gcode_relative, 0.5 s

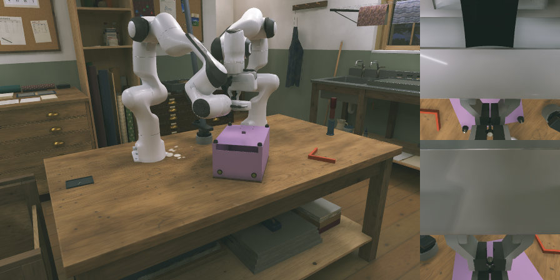R 436 -87 321, -50 86 -13, 87 50 0, 2. L 431 -79 345, 0 0 -100, -86 -50 0, 6. Camera 1519 -845 592, -82 48 -32, 51 86 -3

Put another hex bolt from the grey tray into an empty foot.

T1 G91 G1 X0.4 Y-1.5 Z-0.1 A0.0 B0.0 C0.0 S12.8
T2 G91 G1 X0.0 Y0.0 Z0.0 A0.0 B0.0 C0.0 S0.0
